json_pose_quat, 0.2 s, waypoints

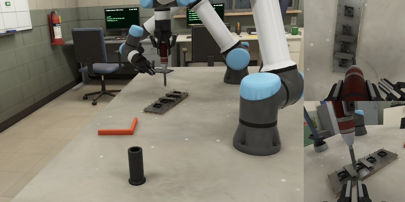R 519 -166 121, -66 67 -32, 74 65 -16, 8. L 433 -79 239, 0 0 -100, 98 -17 0, 36. Camera 210 1367 463, 19 -93 -31, -98 -18 -5
{"right": {"position": [0.519, -0.166, 0.121], "rotation": [0.554, -0.378, -0.721, -0.177], "gripper": 0.008}, "left": {"position": [0.433, -0.079, 0.239], "rotation": [0.000, 0.766, 0.642, -0.003], "gripper": 0.036}}

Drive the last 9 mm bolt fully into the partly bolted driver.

{"right": {"position": [0.517, -0.269, 0.121], "rotation": [0.473, -0.474, -0.736, -0.103], "gripper": 0.009}, "left": {"position": [0.426, -0.085, 0.213], "rotation": [0.001, 0.765, 0.644, -0.001], "gripper": 0.027}}
